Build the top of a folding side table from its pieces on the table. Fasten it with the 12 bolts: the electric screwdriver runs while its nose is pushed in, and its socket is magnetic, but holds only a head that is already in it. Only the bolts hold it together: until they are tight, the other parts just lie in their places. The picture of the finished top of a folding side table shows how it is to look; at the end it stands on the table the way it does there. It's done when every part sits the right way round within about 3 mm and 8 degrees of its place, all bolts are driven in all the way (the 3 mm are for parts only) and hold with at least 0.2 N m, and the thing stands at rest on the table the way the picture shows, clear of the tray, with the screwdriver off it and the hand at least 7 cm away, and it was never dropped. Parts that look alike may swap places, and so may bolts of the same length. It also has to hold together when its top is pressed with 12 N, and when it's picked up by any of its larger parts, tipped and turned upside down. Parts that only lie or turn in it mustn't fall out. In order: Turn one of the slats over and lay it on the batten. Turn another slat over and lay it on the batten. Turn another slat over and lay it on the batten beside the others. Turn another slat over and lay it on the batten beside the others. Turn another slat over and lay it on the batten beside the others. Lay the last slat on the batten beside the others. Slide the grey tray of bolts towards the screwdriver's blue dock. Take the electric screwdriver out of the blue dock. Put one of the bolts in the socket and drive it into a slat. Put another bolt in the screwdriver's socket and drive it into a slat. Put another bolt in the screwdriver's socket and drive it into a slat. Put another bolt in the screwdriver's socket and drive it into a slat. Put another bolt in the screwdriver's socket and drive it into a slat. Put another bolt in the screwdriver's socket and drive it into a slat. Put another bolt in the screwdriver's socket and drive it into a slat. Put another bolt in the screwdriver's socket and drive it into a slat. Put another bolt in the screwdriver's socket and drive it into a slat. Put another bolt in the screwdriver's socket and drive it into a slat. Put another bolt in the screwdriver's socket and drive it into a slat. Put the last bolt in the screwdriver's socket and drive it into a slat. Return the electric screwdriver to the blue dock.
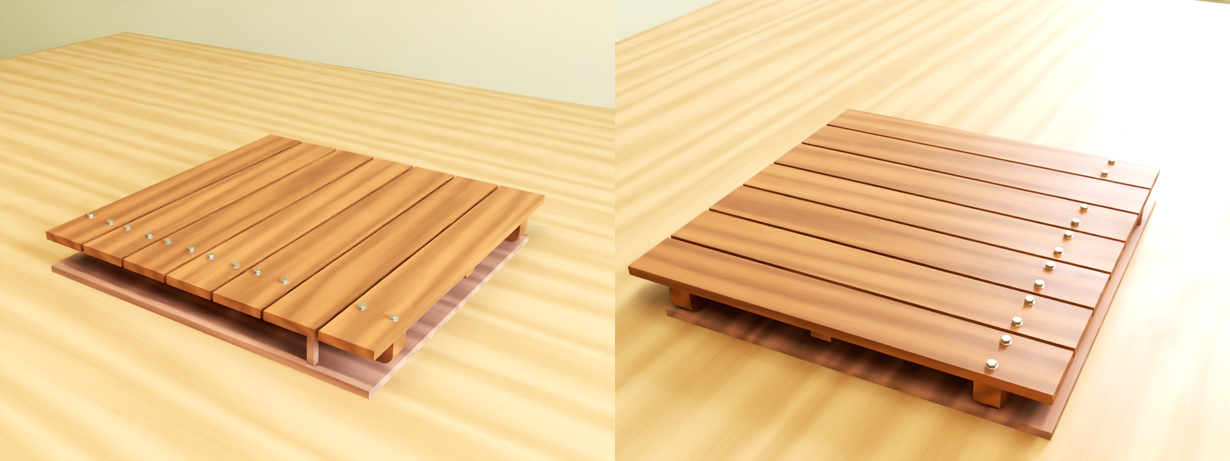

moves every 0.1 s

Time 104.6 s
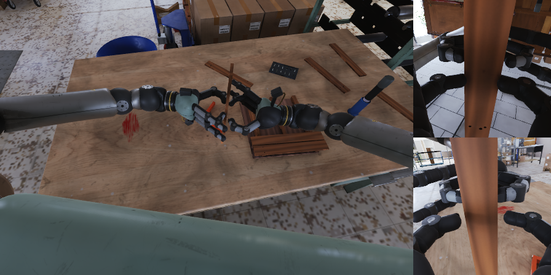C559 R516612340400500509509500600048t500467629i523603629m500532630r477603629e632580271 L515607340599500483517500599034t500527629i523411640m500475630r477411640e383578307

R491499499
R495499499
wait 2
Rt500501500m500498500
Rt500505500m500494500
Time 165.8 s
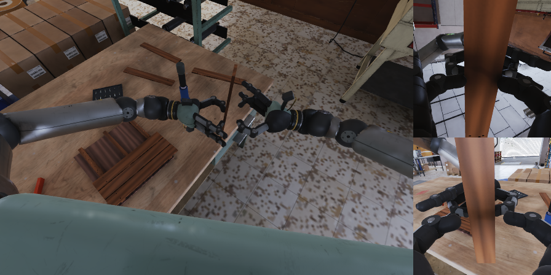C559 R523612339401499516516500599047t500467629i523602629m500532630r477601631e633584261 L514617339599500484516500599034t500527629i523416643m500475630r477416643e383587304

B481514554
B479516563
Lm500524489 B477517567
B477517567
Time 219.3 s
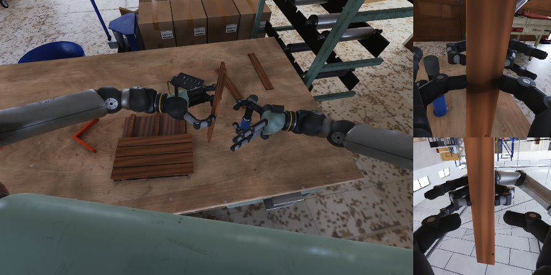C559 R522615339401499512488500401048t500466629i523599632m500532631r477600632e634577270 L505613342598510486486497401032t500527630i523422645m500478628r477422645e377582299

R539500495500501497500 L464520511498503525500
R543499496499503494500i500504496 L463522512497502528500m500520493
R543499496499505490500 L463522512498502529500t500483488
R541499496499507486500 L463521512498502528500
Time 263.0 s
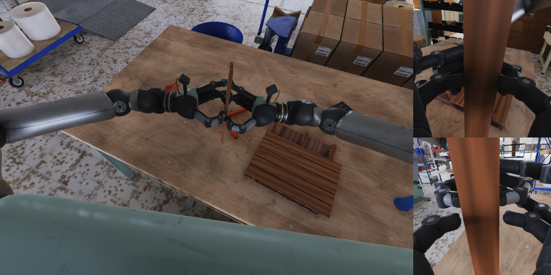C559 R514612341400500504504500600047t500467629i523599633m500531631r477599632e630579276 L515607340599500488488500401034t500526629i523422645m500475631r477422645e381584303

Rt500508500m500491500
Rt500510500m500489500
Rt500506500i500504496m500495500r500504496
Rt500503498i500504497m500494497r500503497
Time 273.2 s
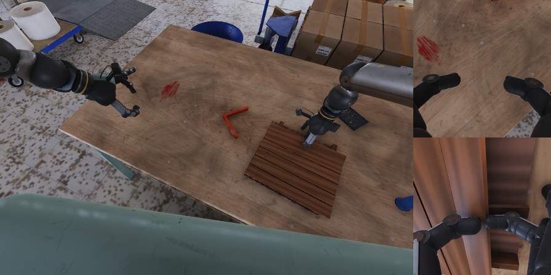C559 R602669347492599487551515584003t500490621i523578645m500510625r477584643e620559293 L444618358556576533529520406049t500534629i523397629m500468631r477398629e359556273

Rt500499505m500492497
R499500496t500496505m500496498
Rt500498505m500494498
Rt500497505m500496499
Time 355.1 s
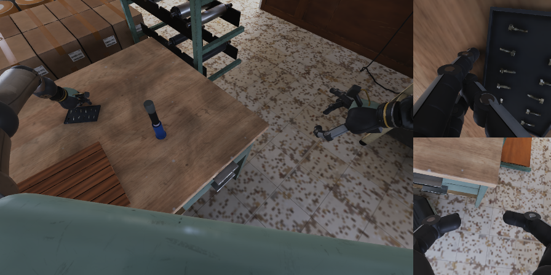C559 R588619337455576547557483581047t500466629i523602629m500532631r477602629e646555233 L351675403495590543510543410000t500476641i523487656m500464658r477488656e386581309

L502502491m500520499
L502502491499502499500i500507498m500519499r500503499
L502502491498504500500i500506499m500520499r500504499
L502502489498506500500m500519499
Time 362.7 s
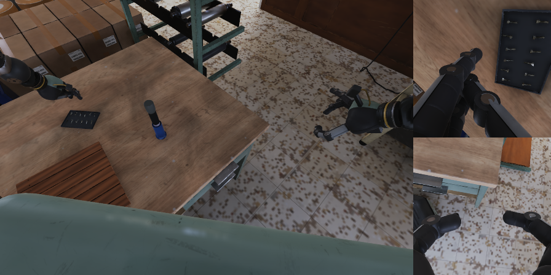C559 R588619337455576547557483581047t500466629i523602629m500532631r477602629e646555232 L354654394505593537487538408000t500476641i523491655m500464658r477491656e373569298

L493498494498490501500m500520499
L488498491497483501500m500519499
L483497486496476502500m500520499
L479497483497469503500m500519499
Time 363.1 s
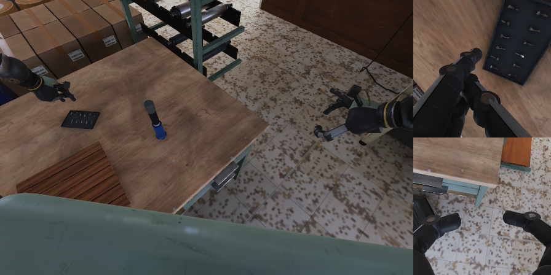C559 R588619337455576547557483581047t500466629i523602629m500532631r477602629e646555232 L348653390493594533514533407000t500476641i523491655m500464658r477491656e372569297

L476497481498464503500m500520499
L474497480499463504500m500519499
L474497481501462505500m500520499
L476497482503463507500m500519499e501500502
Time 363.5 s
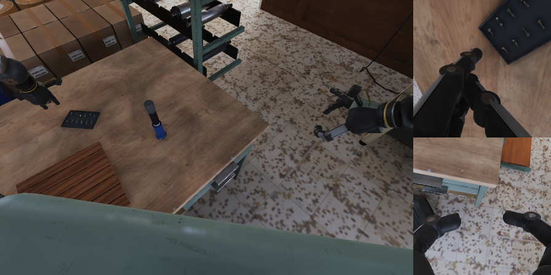C559 R588619337455576547557483581047t500466629i523602629m500532631r477602629e646555232 L336653382471593522560536428000t500476641i523491655m500464658r477491656e370569295

L476497481504464508500m500520499
L476497482506466508500m500519499
L479498484507470507500m500520499
L482498486507474507500m500519499
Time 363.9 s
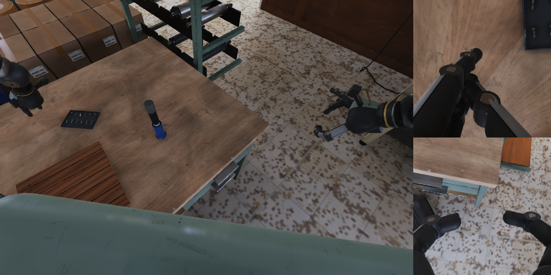C559 R588618337455576547557483581047t500466629i523602629m500532631r477602629e646555232 L326652375454588513580547463000t500476641i523491655m500464658r477491656e370570295

L485498488506479507500m500520499
L488498490505484506500m500519499
L492498492504488504500m500520499
L495499495503492503500m500519499
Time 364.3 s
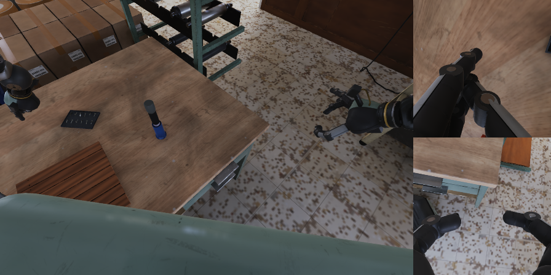C559 R588618337455576547557483581047t500466629i523602629m500532631r477602629e646555232 L320651371445583506582555488000t500476641i523491655m500464658r477491656e371571295

L497499497502495502500m500520499
Lm500519499
Lm500520499
Lm500519499
Lm500520499
Lm500519499
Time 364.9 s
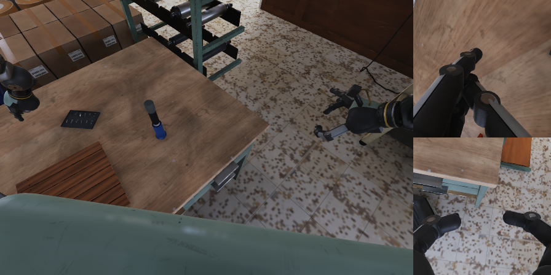C559 R588618337455576547557483581047t500466629i523602629m500532631r477602629e646555232 L319651370443582505582557493000t500476641i523491655m500464658r477491656e371572296

Lm500520499 B505495500
Lm500519499 B516485501
Lm500520499 B527475501
Lm500519499 B533469501
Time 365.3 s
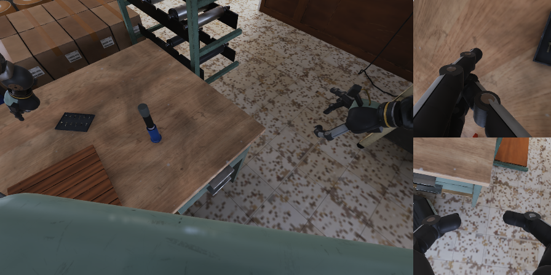C559 R589618338456576548557483580047t500466629i523602629m500532631r477602629e646555232 L321651371444582505582557493000t500476641i523491655m500464658r477491656e371572296

Lm500520499 B534467501
Lm500519499 B528473501
L497499496500500500500m500520499 B517484501
L495500494m500519499
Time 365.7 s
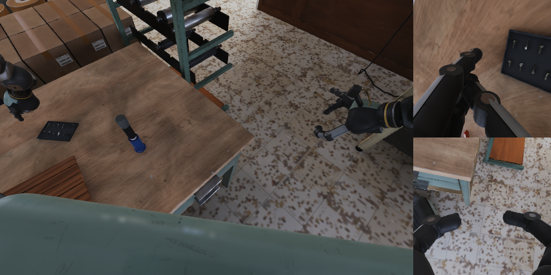C559 R587619336455576547557484581047t500466629i523602629m500532631r477602629e643555230 L318650369443582505581558492000t500476641i523491655m500464658r477491656e368571294

Lm500520499
Lm500519499
Lm500520499
Lm500519499
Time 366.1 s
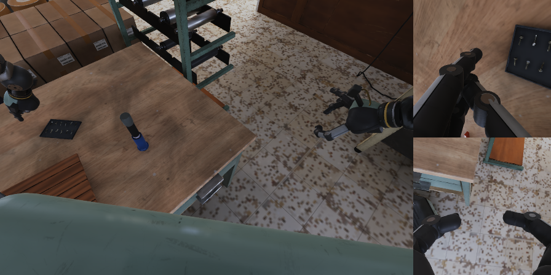C559 R588618338456576547557483580047t500466629i523602629m500532631r477602629e647555233 L320651371443582505582557492000t500476641i523491655m500464658r477491656e372572296

Lm500520499
Lm500519499
Lm500520499
Lm500519499
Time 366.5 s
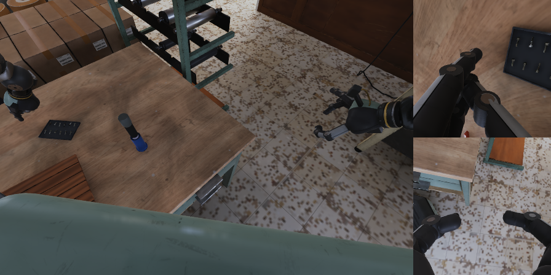C559 R588618337455576547557483581047t500466629i523602629m500532631r477602629e646555232 L319651370443582505582557492000t500475641i523491655m500464658r477491656e371572296

Lm500520499
Lm500519499
Lm500520499
Lm500519499
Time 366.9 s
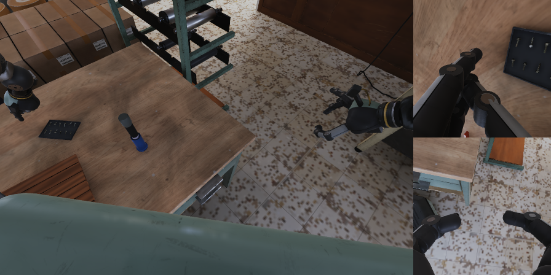C559 R588619337455576547557483581047t500466629i523602629m500532631r477602629e646555232 L320651370443582505582557492000t500475641i523491655m500464658r477491656e371572296

Lm500520499
Lm500519499
Lm500520499
Lm500519499
Lm500520499
Lm500519499
Lm500520499
Lm500519499
Lm500520499
Lm500519499
Lm500520499
Lm500519499
Lm500520499
Lm500519499
Lm500520499
Lm500519499
Lm500520499
Lm500519499
Lm500520499
Lm500519499
Lm500520499
Lm500519499
Lm500520499
Lm500519499
Lm500520499
Lm500519499
Lm500520499
Lm500519499
Lm500520499
Lm500519499
Lm500520499
Lm500519499
Lm500520499
Lm500519499
Lm500520499
Lm500519499
Lm500520499
Lm500519499
Lm500520499
Lm500519499
Lm500520499
Lm500519499
Lm500520499
Lm500519499
Lm500520499
Lm500519499
Lm500520499
Lm500519499
Lm500520499
Lm500519499
Lm500520499
Lm500519499
Lm500520499
Lm500519499
Lm500520499
Lm500519499
Lm500520499
Lm500519499
Lm500520499
Lm500519499
Lm500520499
Lm500519499
Lm500520499
Lm500519499
Lm500520499
Lm500519499
Lm500520499
Lm500519499
Lm500520499
Lm500519499
Lm500520499
Lm500519499
Lm500520499
Lm500519499
Lm500520499
L500502499m500519499
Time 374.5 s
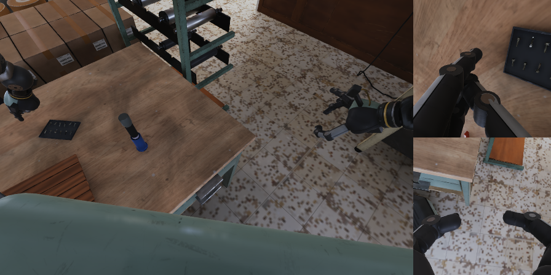C559 R588618337455576547557483581047t500466629i523602629m500532631r477602629e646555232 L320651370443582505582557492000t500475641i523491655m500464658r477491656e371572296

L499508499m500520499
L498518499m500519499
L497527499m500520499
L497532498m500519499
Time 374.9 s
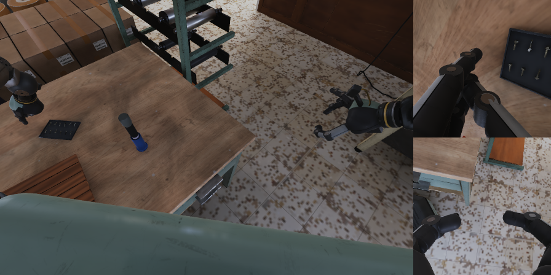C559 R588618337455576547557483580047t500466629i523602629m500532631r477602629e646555233 L319657371443582505582557492000t500475641i523491655m500464658r477491656e373575298

L498532498m500520499
L499527498m500519499
L500521499m500520499
L501515499m500519499
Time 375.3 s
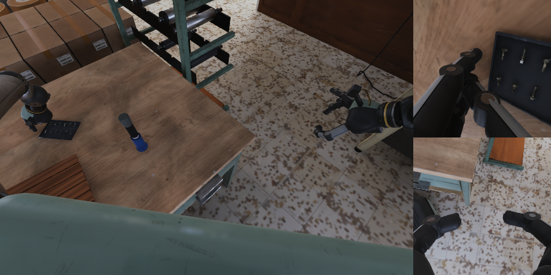C559 R588618337455576547557483581047t500466629i523602629m500532631r477602629e646555232 L318671370443582505582557492000t500475641i523491655m500464658r477491656e378581300

L501509499m500520499
Lm500519499
L500500499m500520499
Lm500519499
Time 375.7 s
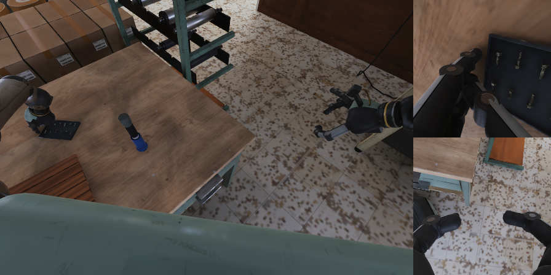C559 R588618337455576547557483581047t500466629i523602629m500532631r477602629e646555232 L318674371443582505582557492000t500475641i523491655m500464658r477491656e379583301

Lm500520499
Lm500519499
Lm500520499
L501500498m500519499
L501502498m500520499
L500504499m500519499
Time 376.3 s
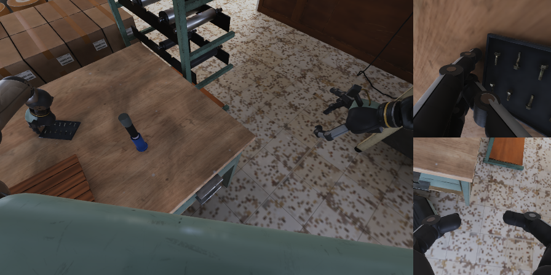C559 R588618337455576547557483580047t500466629i523602629m500532631r477602629e646555232 L318675370443582505582557492000t500475641i523491655m500464658r477491656e379583301

L501505499m500520499
L501505499m500519499
Lm500520499
L500505500i500502500m500519499r500502499
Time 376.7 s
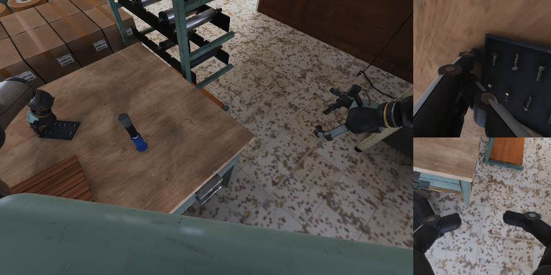C559 R588619337455576547557483580047t500466629i523602629m500532631r477602629e646555233 L317676371443582505581558493000t500475641i523489656m500464658r477489656e380584302

Lm500520499r500503499
L502504499i500503500m500519499
L504504499m500520499
L505503499i500505499m500519499
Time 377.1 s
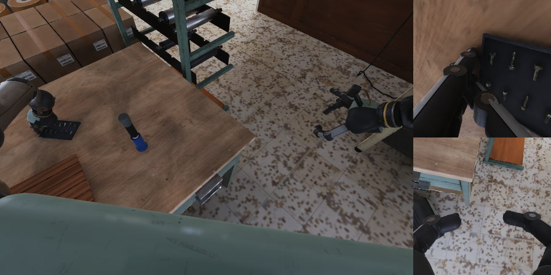C559 R588619337455576547557483581047t500466629i523602629m500532631r477602629e646555233 L319676371442582505581558493000t500475641i523487657m500464658r477486656e379584302

L506503499i500507498m500520499
L509503499500502498500i500508498r500506499
L512503499499503498500i500508498
L513502499499503498500m500519499
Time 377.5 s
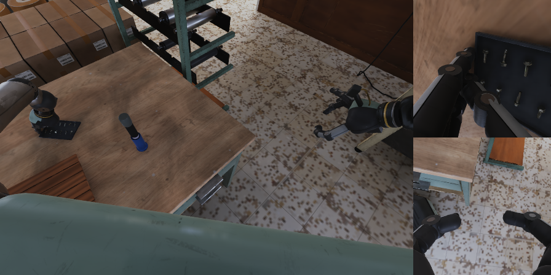C559 R588618337455576547557483581047t500466629i523602629m500532631r477602629e646555233 L321676370443582506581557491000t500475641i523482657m500464658r477483657e378583300

L515502500499503497500i500512497m500520499r500511498
L517502500500504496500r500512498
L519502500500505496500
L520502501500505497500i500520496m500519499r500515497
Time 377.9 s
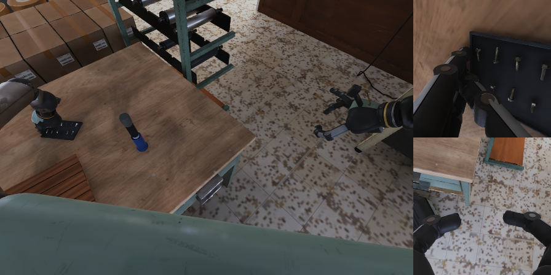C559 R588618337455576547557483581047t500466629i523602629m500532631r477602629e647555233 L325676370445583508582555487000t500475641i523478657m500464658r477479658e376583297

L521503501499505497500i500522495m500520499r500518497
L522503501499505496500i500524494r500519496
L524503501499505495500i500526494r500521496
L524503499499506495500i500527493m500519499r500522495
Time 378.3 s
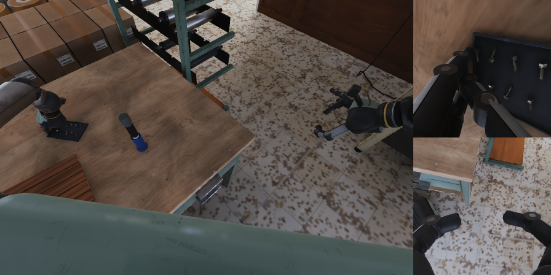C559 R588619337455576547557483580047t500466629i523602629m500532631r477602629e646555233 L331676370448585511583553482000t500475641i523482657m500464658r477482657e374582295

L524504499499507495500i500526493m500520499r500522494
L525505498499507495500i500526492r500522494
L526505497499507495500i500526492r500521494
L529505496498508494500i500523493m500519499r500523493
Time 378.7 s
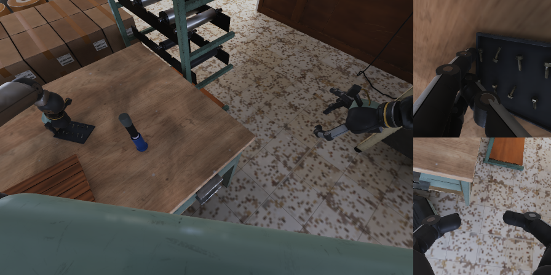C559 R588618338455576547557483581047t500466629i523602629m500532631r477602629e646555233 L339676370453587514583550474000t500475641i523486656m500464658r477486656e371581292

L530504496498508493500i500523493m500520499r500523492
L530505495498508493500i500523493r500523492
L531505494498508494500i500524492r500523492
L530505493497508494500i500524492m500519499r500521492
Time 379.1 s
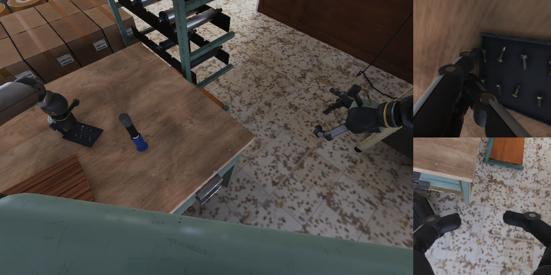C559 R588618338455576547557483581047t500466629i523602629m500532631r477602629e646555233 L349675368459589517582545465000t500475641i523491655m500464658r477491655e369579289

L530505492497509494500i500523492m500520499
L528506491497508494500
L528505490497508493500r500519492
L528505490497508493500i500519493r500519492
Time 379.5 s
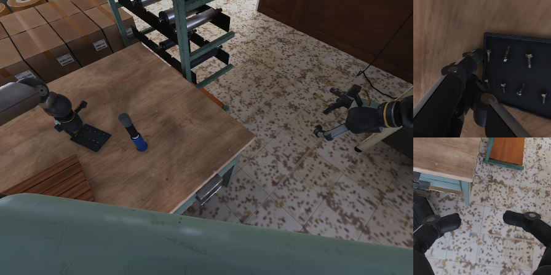C559 R588619338455576547557483581047t500466629i523602629m500532631r477602629e646555233 L358674365466592519581539455000t500475641i523495655m500464658r477496653e367577286

L528505489497508494500
L527505488496508494500i500516494m500519499r500517494
L526505487496508494500m500520499r500515494
L526505487496508495500i500514495r500513495
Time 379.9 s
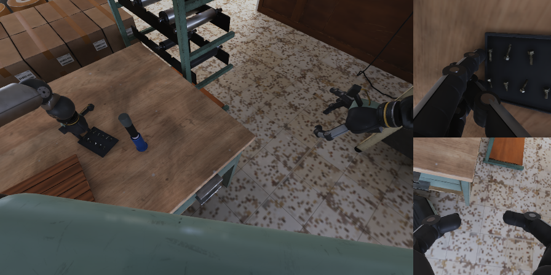C559 R588619337455576547557483581047t500466629i523602629m500532631r477602629e646555233 L367674362472594519577533446000t500475641i523496654m500464658r477499653e366576284

L525505486497508495500i500513495r500511496
L525504485497508495500i500512496
L524504484497508496500r500508497
L524505485497508496500i500511496r500507498
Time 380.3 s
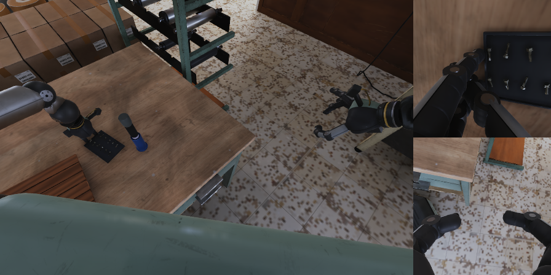C559 R588618337455576547557483581047t500466629i523602629m500532631r477602629e646555233 L376674357478596519572529437000t500475641i523494655m500464658r477499653e364574282

L522505485497507497500i500511496r500506498
L518504487498505497500i500511496r500505499
L513504490499504498500i500511496r500505499
L508505493
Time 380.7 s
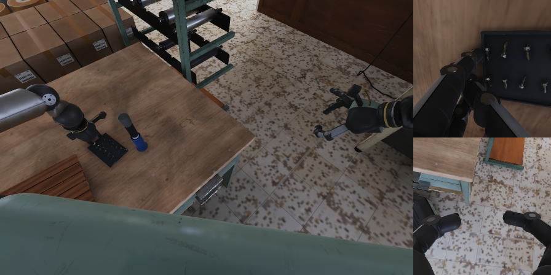C559 R588618337455576547557483581047t500466629i523602629m500532631r477602629e646555233 L381674354480596519568528433000t500475641i523492655m500464658r477494655e364574280

L506504495r500506498
L505504496498501498500i500513496r500506498
Lr500505498
Le514564475
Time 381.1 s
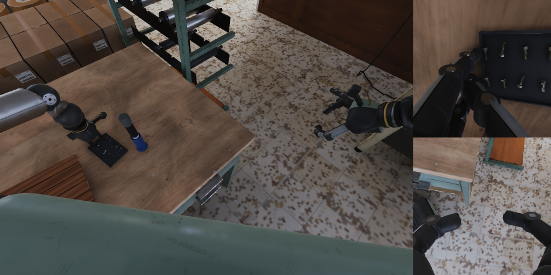C559 R588618337455576547557483580047t500466629i523602629m500532631r477602629e646555233 L381674354480596519568528432000t500475641i523490655m500464658r477493655e364574281

L504504496r500505498
L496503494r500502499
L489500493i500514496r500501499
L491493496r500501500
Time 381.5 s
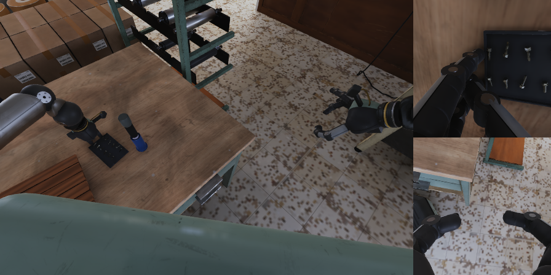C559 R588619337455576547557483581047t500466629i523602629m500532631r477602629e646555233 L381674354481596518568526432000t500475641i523494654m500464658r477496654e367589275

L496484501r500497501e496490503
L499474501i500507498r500495502e493478506
L500469499i500494502e492473506
L500469499i500489503
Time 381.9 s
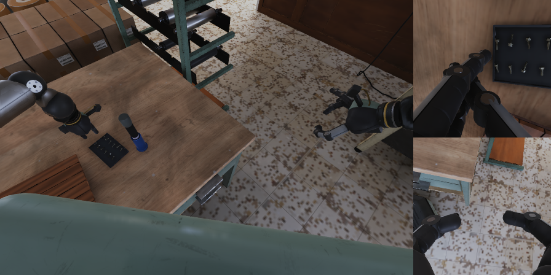C559 R588619337455576547557483581047t500466629i523602629m500532631r477602629e646555233 L381662355481596518568526431000t500475641i523500653m500464658r477491656e364581277

L500472499i500489503r500499500e495481504
L500478499
L499482499e497486503
L500489499
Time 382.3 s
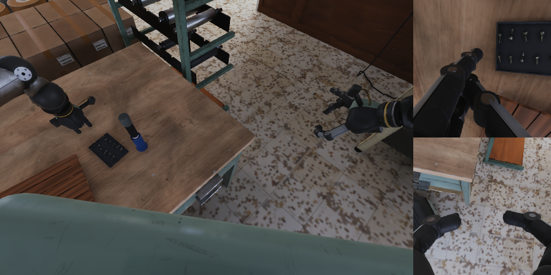C559 R588618337455576547557483581047t500466629i523602629m500532631r477602629e646555233 L380653355481597518568526431000t500475641i523492655m500464658r477491655e362573278

L500492499
hold
hold
hold
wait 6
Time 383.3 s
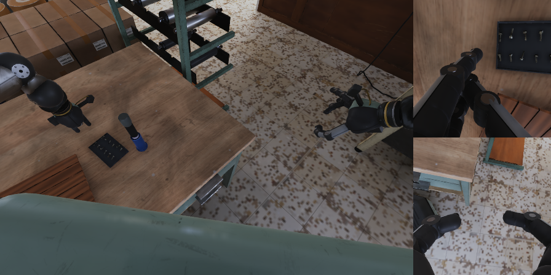C559 R588618337455576547557483581047t500466629i523602629m500532631r477602629e646555233 L381652354481597518568526431000t500475641i523491655m500464658r477491655e362572278

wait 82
R500499499
R500495499e500495502 L500495499e500492501
R500487499e500487502 L500487499e500485501
R500479499e500479502 L500478499e500479500
